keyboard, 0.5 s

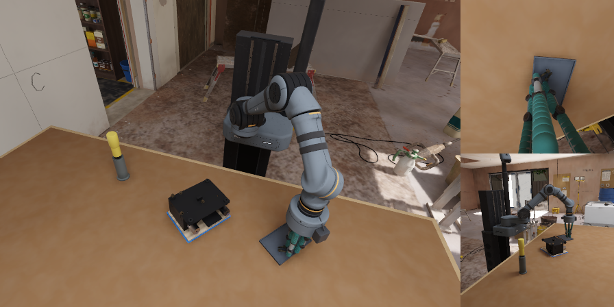R 243 682 397, 0 100 0, -99 0 11, 20. Base. Camera 704, 5 63 78, 100 -8 0

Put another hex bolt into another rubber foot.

> f3 x10
